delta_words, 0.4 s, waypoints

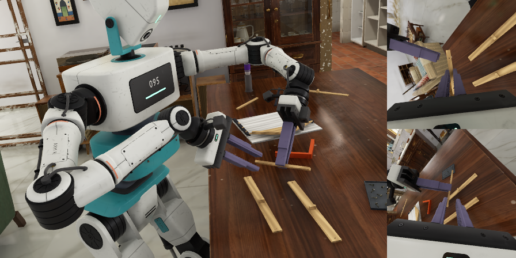R 101 455 864, 70 64 31, -36 69 -63, 27. L 172 473 873, -36 71 -61, 35 70 62, 11. Base. Camera 663, -5 37 93, 99 13 0

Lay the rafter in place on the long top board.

R left 88 up 38 near 92 tipnear 17 tipleft 21 L right 53 up 17 away 89 tipaway 14 cw 6 tipright 10 close 11 B500500500
